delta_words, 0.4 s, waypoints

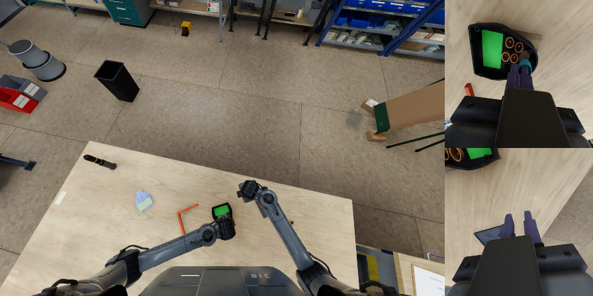R 120 874 64, 0 100 0, -29 0 96, 21. L 12 889 -87, -2 100 0, 30 1 -95, 5. Base. Head 0 69. Camera 970, 0 93 36, 100 0 0

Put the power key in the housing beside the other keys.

R right 0 tipaway 0 L right 2 down 21 near 1 tipaway 0 close 5 B500500500 E503500
